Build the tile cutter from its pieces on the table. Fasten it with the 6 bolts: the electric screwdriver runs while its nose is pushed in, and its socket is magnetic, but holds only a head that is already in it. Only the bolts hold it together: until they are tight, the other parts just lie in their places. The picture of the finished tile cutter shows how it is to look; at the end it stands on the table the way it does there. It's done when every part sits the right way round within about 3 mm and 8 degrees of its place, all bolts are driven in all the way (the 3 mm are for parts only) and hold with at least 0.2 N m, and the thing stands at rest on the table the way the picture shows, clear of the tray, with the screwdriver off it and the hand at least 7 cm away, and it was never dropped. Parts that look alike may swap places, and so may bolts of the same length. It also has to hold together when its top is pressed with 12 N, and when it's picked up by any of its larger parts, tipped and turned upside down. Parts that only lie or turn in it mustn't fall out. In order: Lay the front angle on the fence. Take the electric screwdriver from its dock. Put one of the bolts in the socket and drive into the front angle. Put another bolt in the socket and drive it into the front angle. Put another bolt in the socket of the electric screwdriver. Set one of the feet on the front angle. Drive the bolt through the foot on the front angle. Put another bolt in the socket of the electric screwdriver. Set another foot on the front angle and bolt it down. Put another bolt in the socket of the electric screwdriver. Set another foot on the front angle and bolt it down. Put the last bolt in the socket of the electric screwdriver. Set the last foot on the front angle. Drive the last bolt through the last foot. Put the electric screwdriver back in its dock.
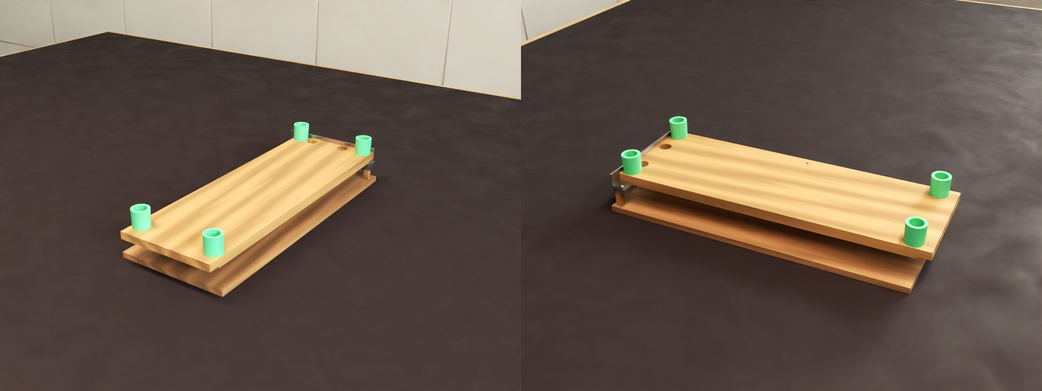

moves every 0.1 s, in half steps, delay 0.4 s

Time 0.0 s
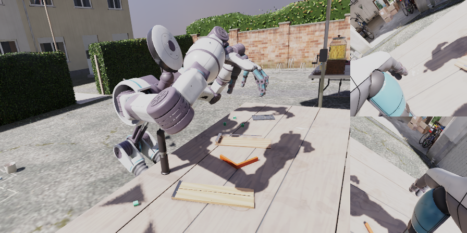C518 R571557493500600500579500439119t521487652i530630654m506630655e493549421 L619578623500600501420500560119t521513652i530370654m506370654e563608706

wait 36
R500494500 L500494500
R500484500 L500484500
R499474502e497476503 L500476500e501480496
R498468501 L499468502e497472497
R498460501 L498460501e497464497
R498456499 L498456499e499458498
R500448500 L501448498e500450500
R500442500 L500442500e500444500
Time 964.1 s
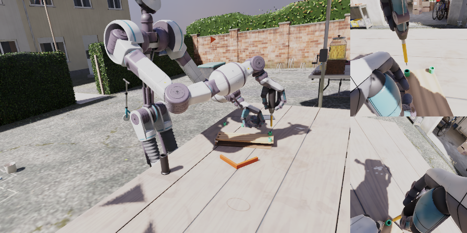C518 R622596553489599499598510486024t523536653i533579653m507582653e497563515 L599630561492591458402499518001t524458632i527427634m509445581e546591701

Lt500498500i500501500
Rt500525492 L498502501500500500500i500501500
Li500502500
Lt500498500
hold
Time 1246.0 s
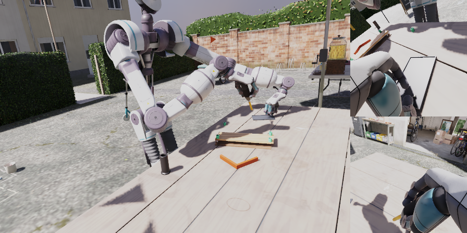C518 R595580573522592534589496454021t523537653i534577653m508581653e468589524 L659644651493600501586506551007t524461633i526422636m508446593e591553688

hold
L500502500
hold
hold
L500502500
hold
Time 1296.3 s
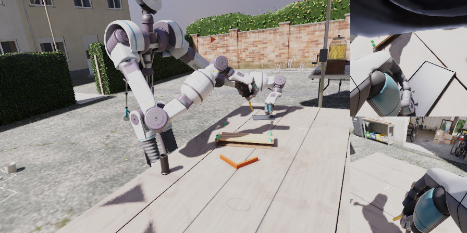C518 R596581573522592534589496454021t522537653i533577654m508581653e468590524 L654640647493600499560505580000t524450632i528434634m509445582e574573696

R503502505 L498452499e511468534
R503500505e505496497 L498470499
hold
R501496498 Li500501500
hold
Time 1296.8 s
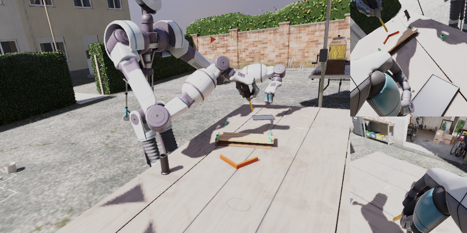C518 R597582574521592533589496454021t522537653i533577654m508581653e470587520 L654621647494600499560504580000t524450632i528434634m509445582e576566705

hold
hold
hold
L498500499
L497502495502496501500
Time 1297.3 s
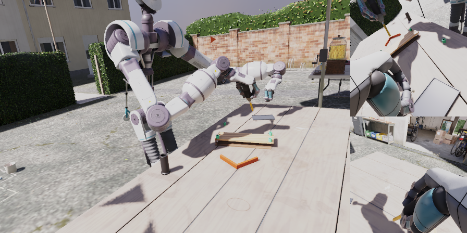C518 R597582575521592533589496454021t522537653i533577654m508581653e470586520 L654617647493600499560505580000t524450632i528434635m509445582e576564707

L495506488503492503500
L491510481505488505500e499502498
L488514474506484508500
L486516469508478510500e498504499
L479520461506474514500e496506501
L476518458506472516500e496506501
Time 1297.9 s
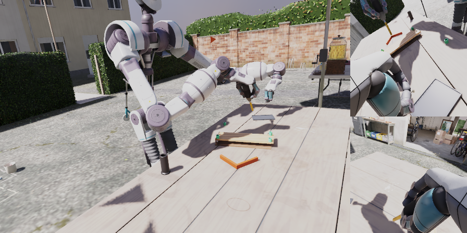C518 R597582575521592533589496454021t522537653i533577654m508581653e470586520 L653618645492600500556505582000t524450632i528434635m509445582e576565707

L474518451507468519500e494508498
L471520448509464521500e492510500
L465520445506460524500e487512503
L462516442503458526500e484512506
L459516439502456530500e480514511
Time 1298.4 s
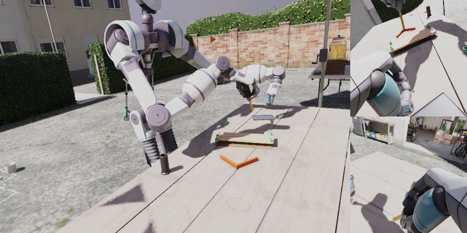C518 R598582575521592533589496454021t522537653i533577654m508581653e470586520 L647622635479598504536504593000t524450632i528434635m509445582e575566706

L455514438501452534500e477518516
L451508435497450534500e468520525
L449502434492448535500e460518533
L447498438488446536500e452520539
L447496442486446536500e446522545
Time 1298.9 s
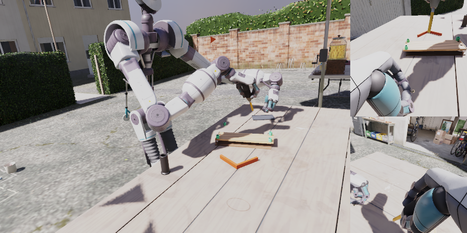C518 R597582575521592533589496455021t522537653i533577654m508581653e470586520 L636627619455589497498502600000t524450632i528434635m509445582e572569706

L452492448483450531500e446520545
L456490455482454526500
L463484461483458524500t501497499e446516539
L463486467482462520500e451510536
L466484472483466516500
